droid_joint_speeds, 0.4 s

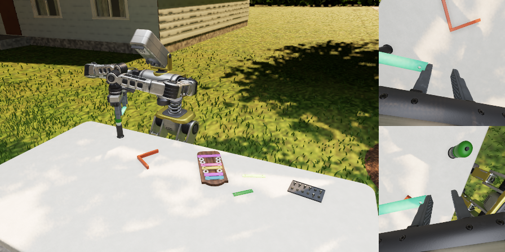R joints 107 25 -80 113 -68 100 146, 327 -52 258, -1 -2 -100, -82 -58 2, 38. L joints 103 18 -83 80 -80 103 10, 472 53 259, 1 1 -100, 81 58 1, 38. Torso joints 335. Base. Camera 1380 1130 835, -74 -51 -43, -56 83 -2

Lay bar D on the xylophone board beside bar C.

[0.01, 0.01, 0.00, 0.02, 0.01, 0.01, 0.02, 0.64, 0.01, -0.02, -0.01, -0.01, -0.02, 0.00, -0.01, 0.64, 0.000, -0.004, 0.000, -0.023]
